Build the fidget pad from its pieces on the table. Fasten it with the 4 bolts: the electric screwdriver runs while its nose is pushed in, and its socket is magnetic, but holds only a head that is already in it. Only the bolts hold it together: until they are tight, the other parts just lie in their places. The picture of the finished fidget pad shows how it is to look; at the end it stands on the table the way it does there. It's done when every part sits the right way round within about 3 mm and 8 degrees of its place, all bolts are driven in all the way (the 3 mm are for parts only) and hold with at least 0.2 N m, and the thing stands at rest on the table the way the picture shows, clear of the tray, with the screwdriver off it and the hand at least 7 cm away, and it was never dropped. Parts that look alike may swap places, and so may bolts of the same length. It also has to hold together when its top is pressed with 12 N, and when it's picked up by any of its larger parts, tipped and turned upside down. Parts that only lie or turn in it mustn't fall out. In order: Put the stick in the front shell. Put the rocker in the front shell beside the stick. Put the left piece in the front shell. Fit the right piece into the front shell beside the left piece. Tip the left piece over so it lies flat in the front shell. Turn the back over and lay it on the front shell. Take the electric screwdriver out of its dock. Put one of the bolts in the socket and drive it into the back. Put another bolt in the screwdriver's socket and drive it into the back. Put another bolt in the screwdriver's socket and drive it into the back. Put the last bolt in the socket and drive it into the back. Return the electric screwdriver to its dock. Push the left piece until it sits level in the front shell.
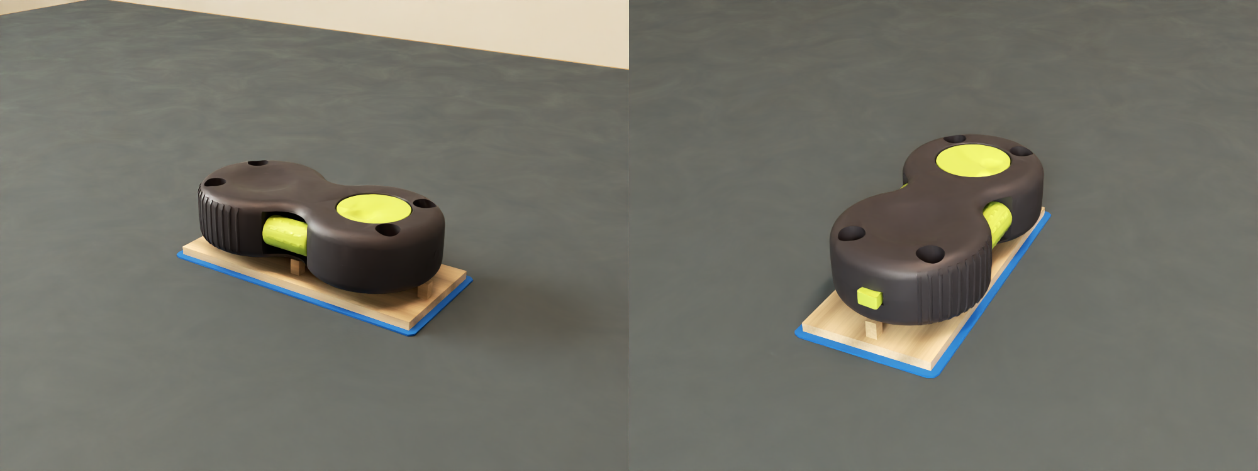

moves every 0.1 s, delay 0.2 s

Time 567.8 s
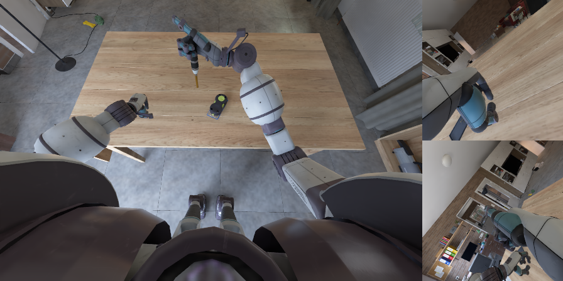C568 R470586366416494446446502584000t586616598i532548581m507545574e582639282 L409669362490599513513514402000t524456633i527427635m509445593e347596239

L447507506497491497500
L447510506497490497500
L447512506498490497500
L448512506498491497500
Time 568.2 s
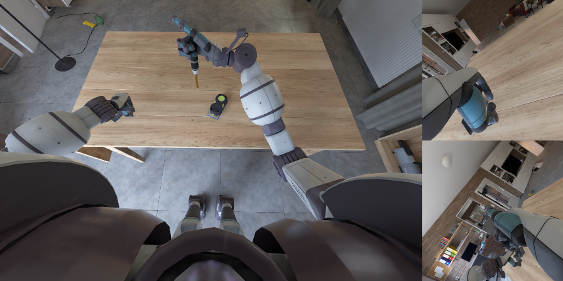C568 R470585365416494447447502584000t586616598i532548581m507545574e582639282 L384671364494600507528509404000t524456633i527427635m509445593e341584237

R500499500 L451511506498492497500e496489503
L457511505498492497500
L466509504498494498500
L478507502499496499500
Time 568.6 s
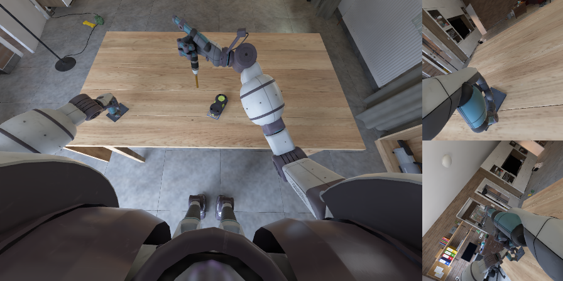C568 R470586366416494447447502584000t586616598i532548581m507545574e582639282 L366676366498600504539504408000t524456633i527427635m509445593e340581237

L488502502500498500500
hold
hold
hold
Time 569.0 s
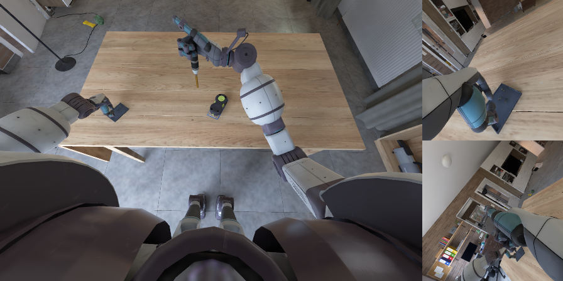C568 R470586366416494447446502584000t586616598i532548581m507545574e582639282 L356679367500600502545501411000t524456633i527427635m509445593e339580238

hold
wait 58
L500501500
L502502503
L504503506
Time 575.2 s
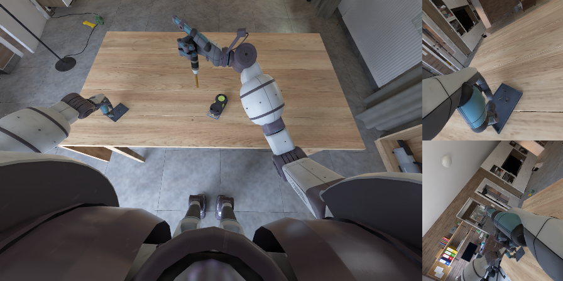C568 R470586366416494447446502584000t586616598i532548581m507545574e582639282 L355679367500600502545502411000t524456633i527427635m509445593e339581239

L505506509500499500500
L505510511
L504512509
L504511506
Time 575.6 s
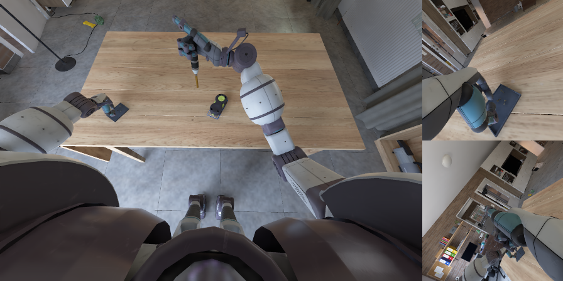C568 R470586366416494447446502584000t586616598i532548581m507545574e582639282 L357680369500600502545502411000t524456633i527427635m509445593e341584240

L501507503500500501500
L501504501
hold
hold
